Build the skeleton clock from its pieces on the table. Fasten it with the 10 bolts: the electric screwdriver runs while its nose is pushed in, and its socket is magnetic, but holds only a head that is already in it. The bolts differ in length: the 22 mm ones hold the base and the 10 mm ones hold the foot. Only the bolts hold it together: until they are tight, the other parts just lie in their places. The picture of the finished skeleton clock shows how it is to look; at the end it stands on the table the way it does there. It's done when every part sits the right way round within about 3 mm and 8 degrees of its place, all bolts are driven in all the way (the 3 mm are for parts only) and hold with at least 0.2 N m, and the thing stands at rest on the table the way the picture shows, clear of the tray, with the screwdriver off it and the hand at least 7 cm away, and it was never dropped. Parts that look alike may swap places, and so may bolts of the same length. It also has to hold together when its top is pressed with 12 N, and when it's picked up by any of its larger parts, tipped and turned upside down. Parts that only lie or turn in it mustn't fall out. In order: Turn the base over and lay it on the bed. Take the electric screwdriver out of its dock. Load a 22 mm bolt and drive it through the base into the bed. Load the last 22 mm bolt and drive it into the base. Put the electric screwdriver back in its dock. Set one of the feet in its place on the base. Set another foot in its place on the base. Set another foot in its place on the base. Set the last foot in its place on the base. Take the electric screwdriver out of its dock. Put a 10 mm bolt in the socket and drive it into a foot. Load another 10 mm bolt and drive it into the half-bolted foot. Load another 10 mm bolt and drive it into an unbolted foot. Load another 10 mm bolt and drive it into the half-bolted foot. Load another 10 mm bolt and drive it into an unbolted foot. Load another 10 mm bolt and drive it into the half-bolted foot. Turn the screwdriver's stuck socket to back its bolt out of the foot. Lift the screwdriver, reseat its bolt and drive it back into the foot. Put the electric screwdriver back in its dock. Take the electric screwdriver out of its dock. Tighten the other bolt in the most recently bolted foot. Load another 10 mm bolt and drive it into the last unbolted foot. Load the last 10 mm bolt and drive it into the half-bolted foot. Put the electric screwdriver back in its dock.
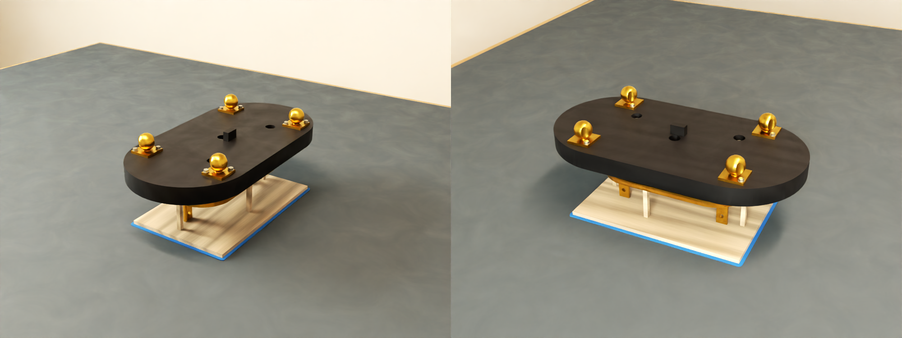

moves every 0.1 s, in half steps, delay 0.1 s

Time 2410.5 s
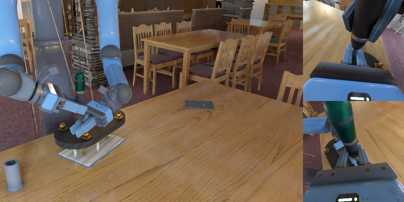C523 R450587452576550543545508411029e374569500 L442606447440531426421491560014e457571565

hold
hold
hold
hold
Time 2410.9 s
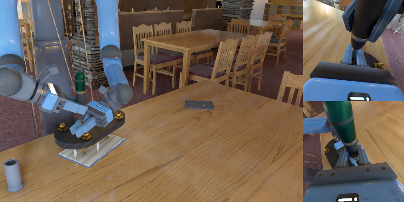C523 R450587452576550543545508411029e374569500 L442606447440531426421491560014e457571565

hold
hold
hold
hold
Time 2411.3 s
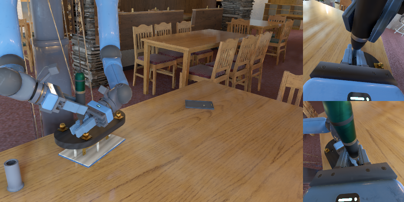C523 R450587452576550542545508411030e374569500 L442606447440531426421491560014e457571565

hold
hold
hold
hold
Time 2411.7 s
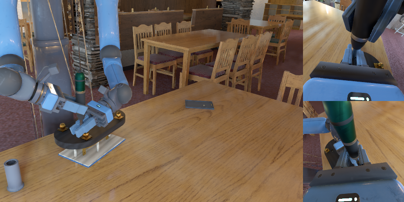C523 R450587452576550543545508411030e374569500 L442606447440530426421491560014e457571565

hold
hold
hold
hold
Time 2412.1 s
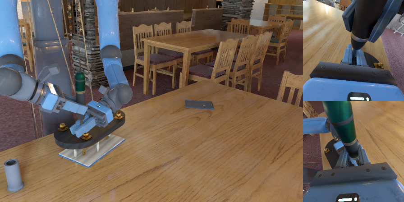C523 R450587452576549543545508411029e374569500 L442606447440531426421491560014e457571565

hold
hold
hold
hold
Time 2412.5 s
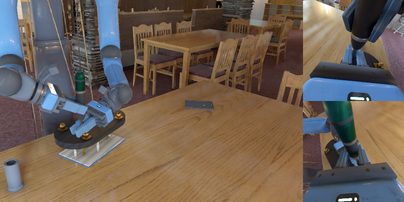C523 R450587452576550543545508411029e374569500 L442606447440531426421490560014e457571565

hold
hold
hold
hold
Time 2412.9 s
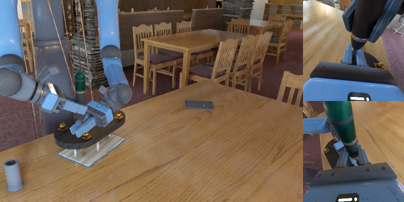C523 R450587452576549543545508411030e374569500 L442606447440531426421491560014e457571565

hold
hold
hold
hold
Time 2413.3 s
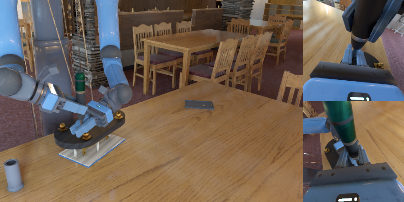C523 R450587452576550542545508411030e374569500 L442606447440531426421491560014e457571565

hold
hold
hold
hold
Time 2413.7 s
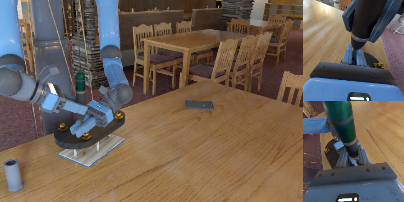C523 R450587452576550543545508411029e374569500 L442606447440531426421491560014e457571565

hold
hold
hold
hold
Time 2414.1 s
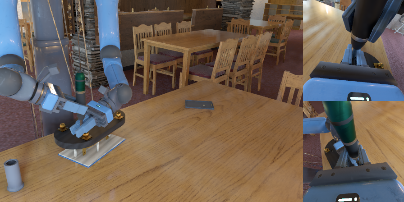C523 R450587452576549543545508411030e374569500 L442606447440531426420491560014e457571565

hold
hold
hold
hold
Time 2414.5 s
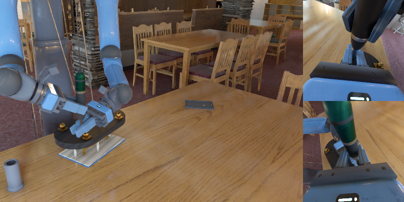C523 R450587452576550543545509411030e374569500 L442606447440531426421490560014e457571565

hold
hold
hold
hold
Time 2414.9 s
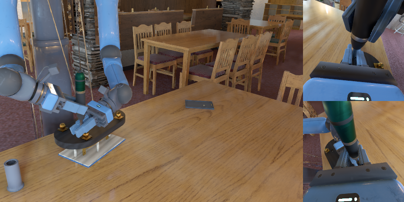C523 R450587452576549543545508411030e374569500 L442606447440531426421491560014e457571565

hold
hold
hold
hold
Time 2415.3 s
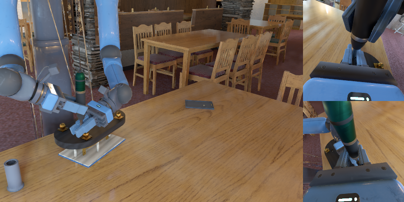C523 R450587452576550543545508411030e374569500 L442606447440531426421491560014e457571565

hold
hold
hold
hold
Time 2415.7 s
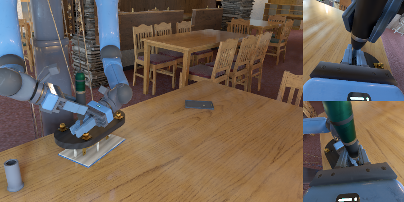C523 R450587452576550543545508411030e374569500 L442606447440531426421491560014e457571565

hold
hold
hold
hold
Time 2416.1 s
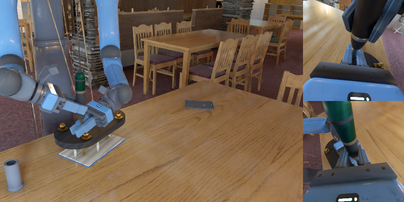C523 R450587453576550542545508411030e374569500 L442606447440531426421491560014e457571565

hold
hold
hold
hold
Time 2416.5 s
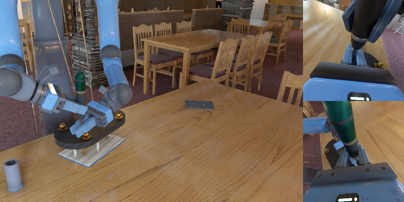C523 R450587452576550543545508411030e374569500 L442606447440531426421491560014e457571565

hold
hold
hold
hold
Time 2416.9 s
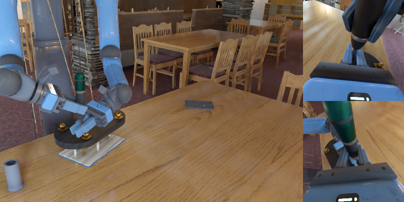C523 R450587453576549543545508411030e374569500 L442606447441531426420491560014e457571565

hold
hold
hold
hold
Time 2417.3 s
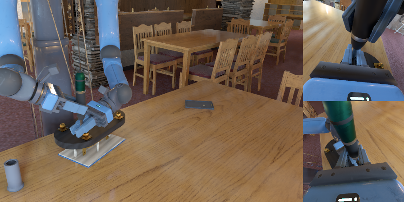C523 R450587452576549543545508411030e374569500 L442606447440531426421491560014e457571565

hold
hold
hold
hold
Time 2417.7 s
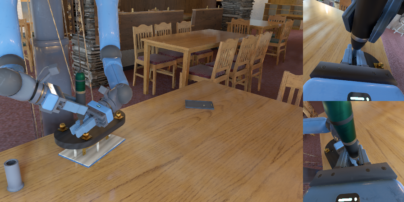C523 R450587452576550543545509411030e374569500 L442606447440531426421490560014e457571565

hold
hold
hold
hold
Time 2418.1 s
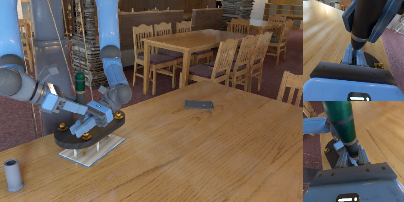C523 R450587452576549542545508411029e374569500 L442606447440531426421491560014e457571565

hold
hold
hold
hold
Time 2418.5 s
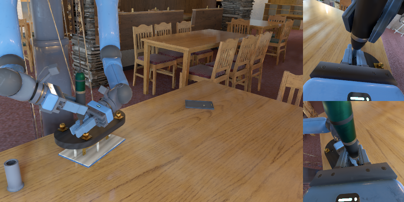C523 R450587452576549543545509411030e374569500 L442606447440531426421490560014e457571565

hold
hold
hold
hold
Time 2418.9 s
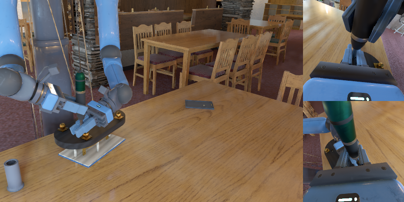C523 R450587452576550543545509411030e374569500 L442606447440531426421490560014e457571565

hold
hold
hold
hold
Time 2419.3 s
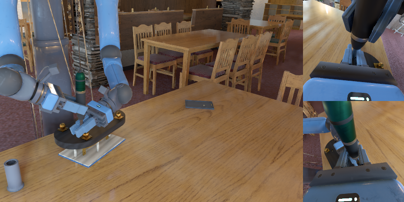C523 R450587453576550543545508411029e374569500 L442606447440531426421491560014e457571565

hold
hold
hold
hold
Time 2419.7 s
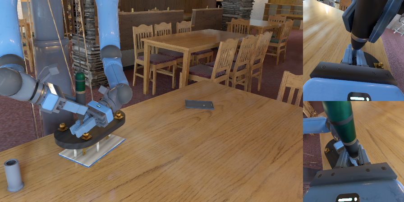C523 R450587452576550543545508411030e374569500 L442606447440531426421491560014e457571565

hold
hold
hold
hold
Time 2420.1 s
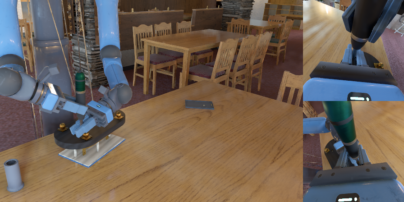C523 R450587452576550542545508411030e374569500 L442606447440531426421491560014e457571565

hold
hold
hold
hold
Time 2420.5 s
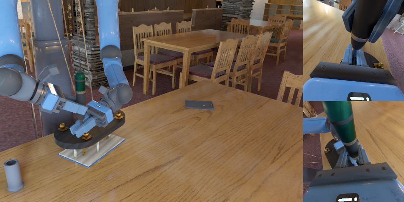C523 R450587452575550543545509411030e374569500 L442606447440531426421490560014e457571565

hold
hold
hold
hold
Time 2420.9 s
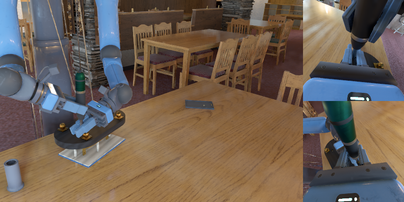C523 R450587452575550543545509411030e374569500 L442606447440531426421490560014e457571565

hold
hold
hold
R498500502 L506500497
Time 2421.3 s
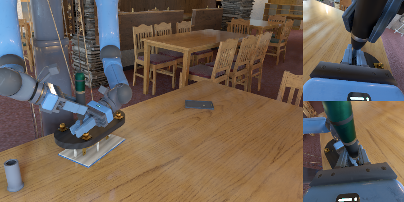C523 R450587452576550543545508411029e374569500 L442606447440531426421491560014e457571565

L504500497
L502500500
hold
L500500500
